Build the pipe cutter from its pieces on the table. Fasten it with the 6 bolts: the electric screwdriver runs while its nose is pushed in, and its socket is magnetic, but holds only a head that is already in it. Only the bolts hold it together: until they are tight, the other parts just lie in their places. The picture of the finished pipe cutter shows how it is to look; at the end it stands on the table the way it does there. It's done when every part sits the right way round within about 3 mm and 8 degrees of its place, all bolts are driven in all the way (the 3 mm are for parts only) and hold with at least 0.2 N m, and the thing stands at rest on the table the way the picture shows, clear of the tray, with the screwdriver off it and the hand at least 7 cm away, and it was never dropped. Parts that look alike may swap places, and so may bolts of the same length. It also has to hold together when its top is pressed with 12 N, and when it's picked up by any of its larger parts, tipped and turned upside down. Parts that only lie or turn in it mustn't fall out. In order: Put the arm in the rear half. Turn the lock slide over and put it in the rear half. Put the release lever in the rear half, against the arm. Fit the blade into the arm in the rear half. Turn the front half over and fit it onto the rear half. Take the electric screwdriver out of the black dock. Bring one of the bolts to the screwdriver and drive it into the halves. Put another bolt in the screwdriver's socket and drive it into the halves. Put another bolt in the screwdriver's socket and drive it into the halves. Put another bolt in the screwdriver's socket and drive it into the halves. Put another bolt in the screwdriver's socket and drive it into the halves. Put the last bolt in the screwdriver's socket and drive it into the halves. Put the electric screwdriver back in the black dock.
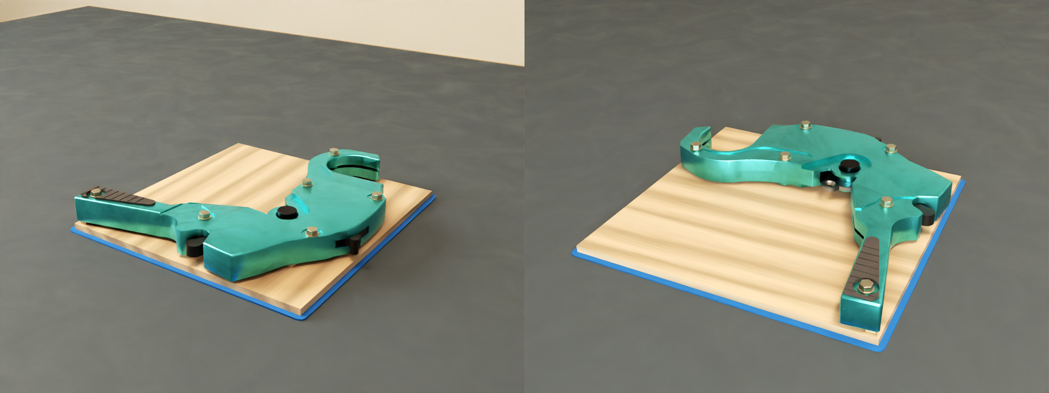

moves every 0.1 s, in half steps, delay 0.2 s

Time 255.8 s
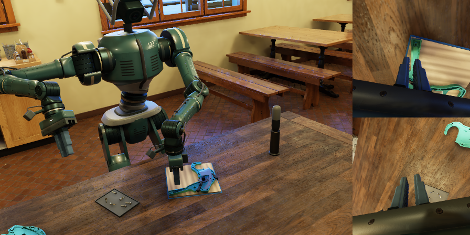C523 R403616460529582451413544521013e323571528 L484668491500600501490499599009e506606561

B500467500
B500469500
B500472500
B500476500
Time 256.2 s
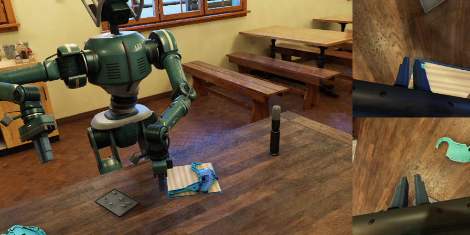C523 R390616453529582451413544521013e311571521 L471668483500600501490499599009e494606553

B500479500
B499483500
B499487500
B500492500
